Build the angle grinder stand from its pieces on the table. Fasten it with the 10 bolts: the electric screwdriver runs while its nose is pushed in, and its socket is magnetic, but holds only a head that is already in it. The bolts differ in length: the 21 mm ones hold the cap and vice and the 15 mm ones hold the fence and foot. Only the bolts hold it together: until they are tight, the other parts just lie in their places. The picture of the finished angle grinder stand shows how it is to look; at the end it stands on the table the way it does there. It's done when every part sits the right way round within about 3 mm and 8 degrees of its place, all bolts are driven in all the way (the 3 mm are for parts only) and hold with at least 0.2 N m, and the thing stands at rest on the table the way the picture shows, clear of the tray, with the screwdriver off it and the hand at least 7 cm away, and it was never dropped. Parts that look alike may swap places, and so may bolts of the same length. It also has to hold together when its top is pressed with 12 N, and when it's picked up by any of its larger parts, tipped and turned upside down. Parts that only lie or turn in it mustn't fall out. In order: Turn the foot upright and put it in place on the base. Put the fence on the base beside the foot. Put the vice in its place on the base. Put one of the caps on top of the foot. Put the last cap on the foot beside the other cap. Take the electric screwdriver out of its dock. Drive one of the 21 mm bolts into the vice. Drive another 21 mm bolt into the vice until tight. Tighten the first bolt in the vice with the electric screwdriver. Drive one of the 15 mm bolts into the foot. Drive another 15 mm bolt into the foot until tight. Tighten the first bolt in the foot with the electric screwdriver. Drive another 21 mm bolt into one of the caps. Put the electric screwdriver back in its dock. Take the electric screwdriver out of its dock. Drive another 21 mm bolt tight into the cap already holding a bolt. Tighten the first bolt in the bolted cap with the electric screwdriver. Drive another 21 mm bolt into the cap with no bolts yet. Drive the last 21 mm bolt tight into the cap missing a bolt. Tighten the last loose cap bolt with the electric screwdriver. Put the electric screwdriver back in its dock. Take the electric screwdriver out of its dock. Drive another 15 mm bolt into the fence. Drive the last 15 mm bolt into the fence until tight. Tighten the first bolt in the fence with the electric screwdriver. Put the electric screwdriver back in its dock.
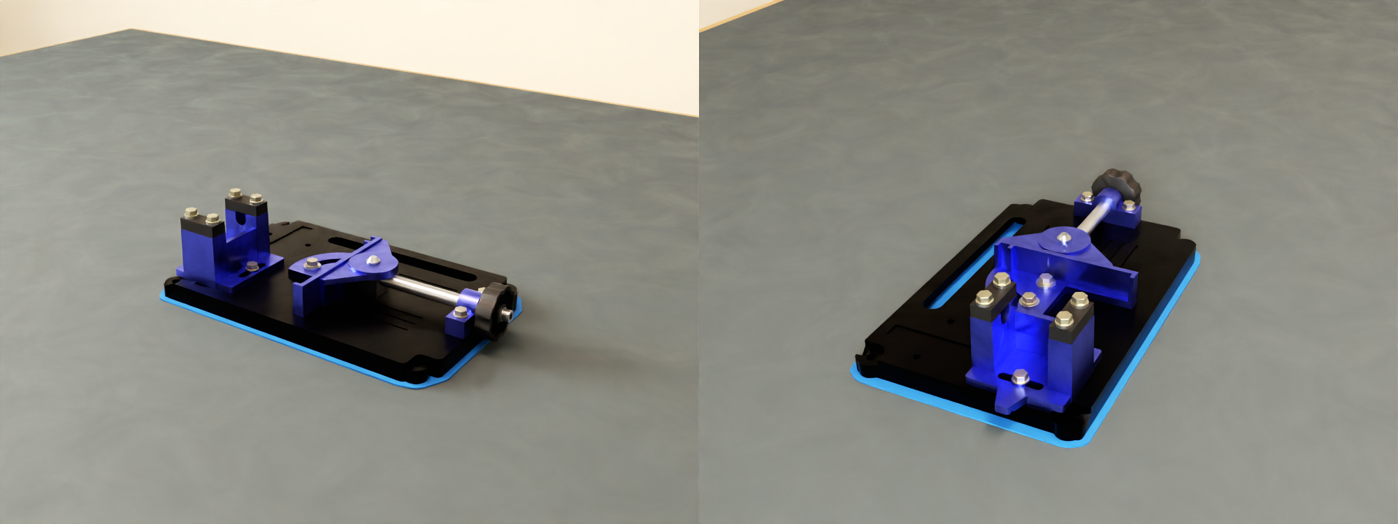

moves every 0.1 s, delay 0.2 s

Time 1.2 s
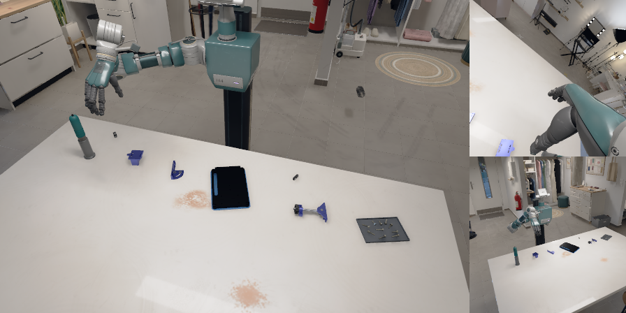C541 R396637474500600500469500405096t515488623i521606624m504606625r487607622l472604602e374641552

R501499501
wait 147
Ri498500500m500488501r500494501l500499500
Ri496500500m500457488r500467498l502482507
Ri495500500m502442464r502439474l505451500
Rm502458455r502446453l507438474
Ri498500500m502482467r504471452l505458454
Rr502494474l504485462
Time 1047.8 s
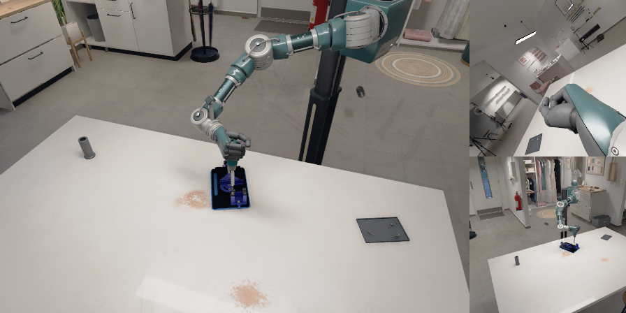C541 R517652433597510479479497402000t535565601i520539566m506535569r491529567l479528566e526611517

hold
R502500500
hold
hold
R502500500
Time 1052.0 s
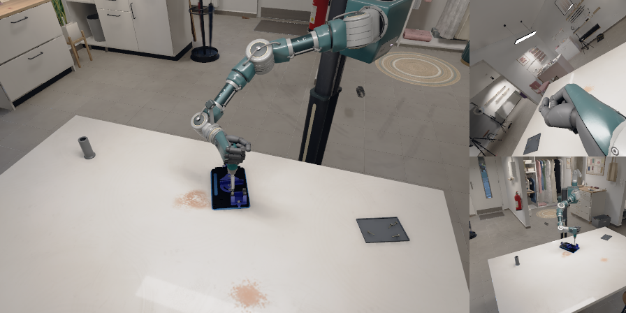C541 R517656432597510479479497402000t535565602i520539566m506535569r491529567l479528566e527614515

R503501501
Rt499502499
R502499500
hold
hold
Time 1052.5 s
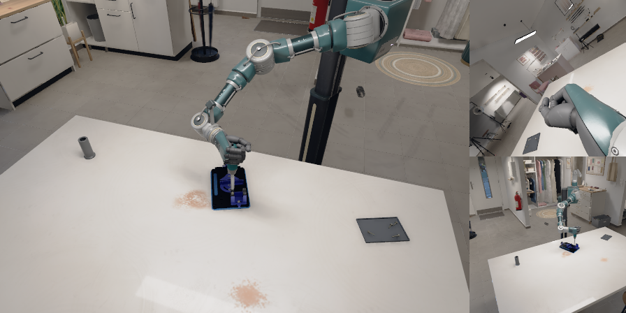C541 R517656432597511479479497402000t535565602i520539566m506535569r491529567l479528566e527614515

Rr498514487
hold
Rt499501498
hold
Rr499514486
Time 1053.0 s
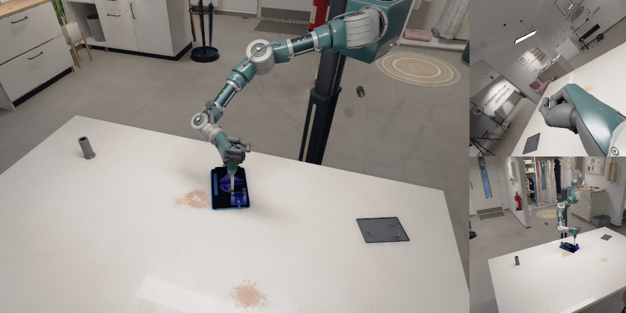C541 R517656432597510479479497402000t535565602i520539566m506535569r491529567l479528566e527614515

hold
hold
hold
Rt499501500
hold
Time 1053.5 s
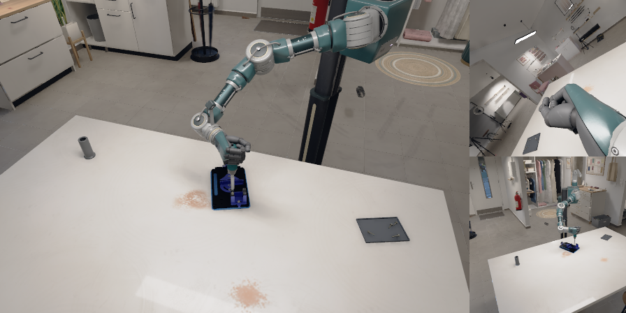C541 R517656432597510479479497402000t534565601i520539566m506535569r491529567l479528566e527614515

Rl500510479
hold
R502499501500500500500
R502500501
R502501500r498514487
R502502500t499502500
R502502500500500499500
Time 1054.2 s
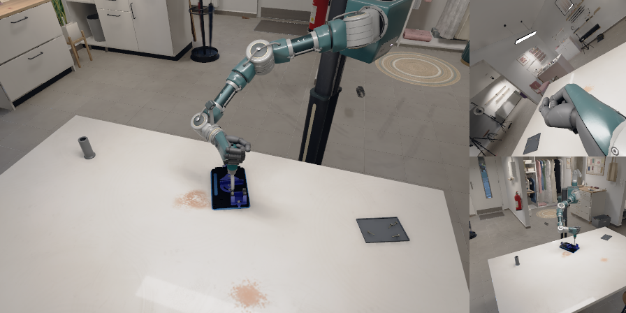C541 R517656432597510479479497402000t534565601i520539566m506535569r491529567l479528566e527614515

R502503500
R502502500500500498500
R503502500
R503502500
hold
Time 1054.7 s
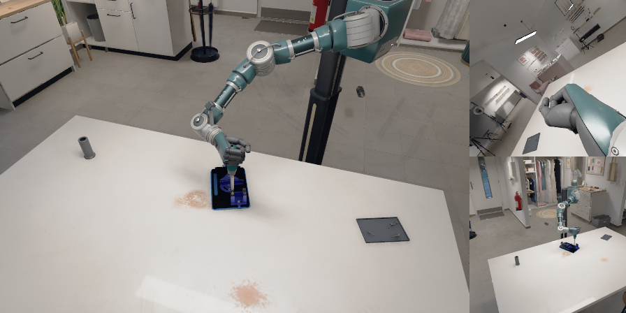C541 R516657432597510479479497402000t535565603i520540567m506535569r491529567l479528566e527615514

R502502500
R502502500t499502498
Ri499505491
hold
Rm499508488r497514486
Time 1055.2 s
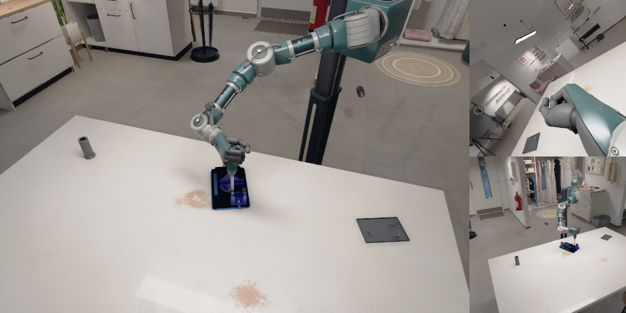C541 R516657432597510479479497402000t535566602i520540567m506535569r491529567l479528566e527615513

R503502500
Rt499501499
Rm499508487
hold
Ri500505490
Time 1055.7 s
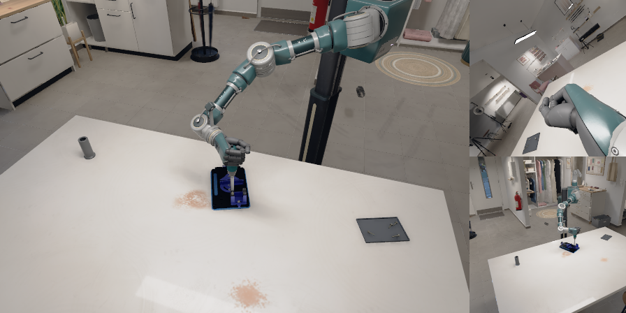C541 R517658432597510479479498402000t534566602i520540567m505536570r491529567l479528566e527616513

Rr498514486
Rm500508487
hold
hold
hold
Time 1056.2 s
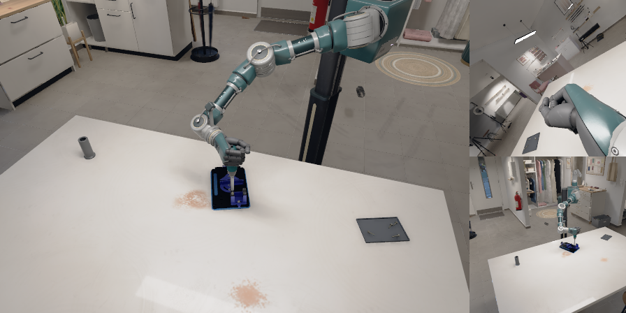C541 R517658432597510479479498402000t534565602i520540567m505536569r491529567l479528566e527616513

Rr499514487
R503502501
R503502501499500498500
hold
R503501500
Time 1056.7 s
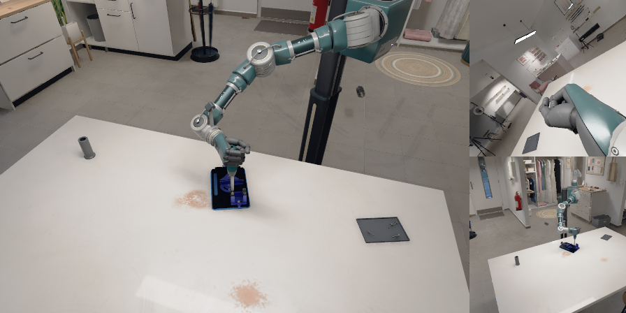C541 R516658432597510479479497402000t534565602i520540567m505536569r491530567l479528566e527616513

R503502500
hold
Rr498514486
hold
hold
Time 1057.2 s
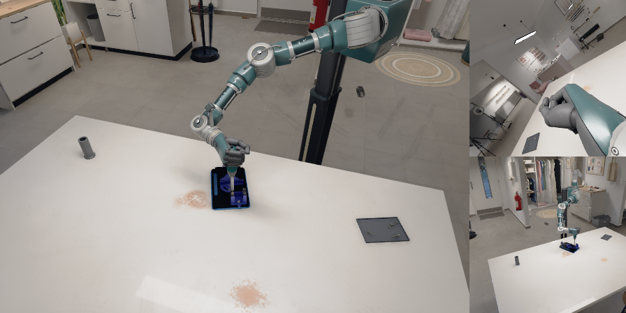C541 R516658432597510479479497402000t534565602i520540567m505536569r492530567l479528566e527616513

R503502500
hold
hold
hold
hold
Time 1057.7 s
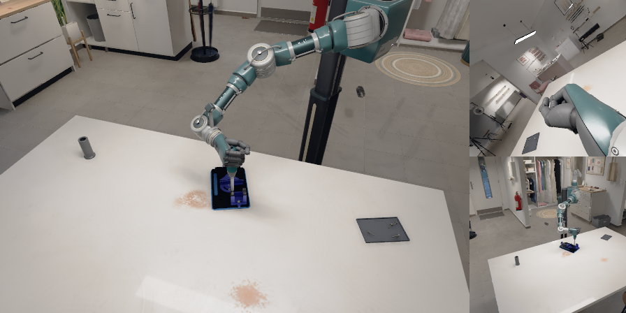C541 R516659432597510479479498402000t534565602i520539566m505535569r491529566l479528566e527617512

hold
hold
Rr497514487
Rt500501500m500508486
hold
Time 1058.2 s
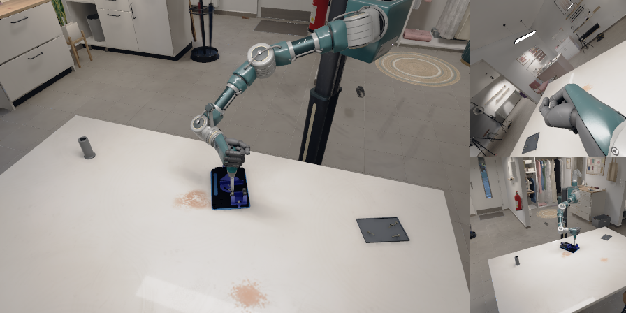C541 R516659432597510479479498402000t534565602i520540567m505535569r491529567l479528566e527617513

hold
hold
Rt499501499r498514487
R503499500
R503494500500500500500
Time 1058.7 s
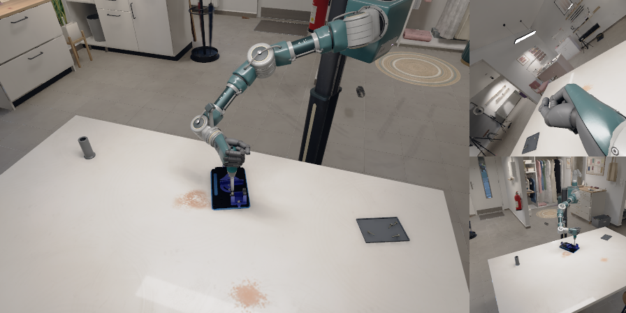C541 R516659432597510479479498402000t535565602i520540567m506535569r491529567l479528566e527617513

R503489500t499501499
R502487500499500500500m499508486
R502487501
R503489501
R503492499
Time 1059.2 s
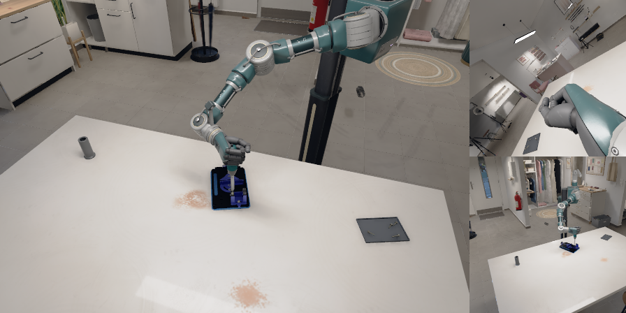C541 R516655431597510479479498402000t535565602i520539566m505535569r491529567l479528566e526613515

R502494494
R502496491
R503498490l499510480
R504501492r499514486
R503501495
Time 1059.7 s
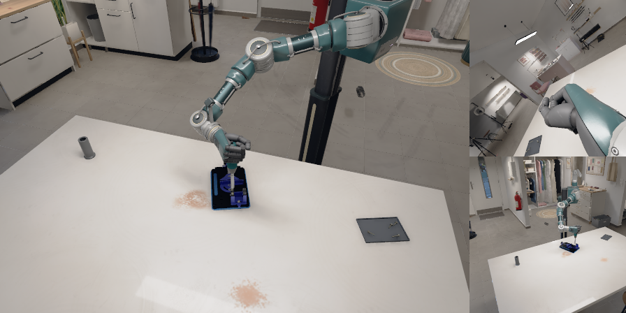C541 R517652429597510479479497402000t535565602i520539566m505535569r491529567l479528566e526612513

R503501498
R502501500l500511480
hold
hold
R503499500t499502499
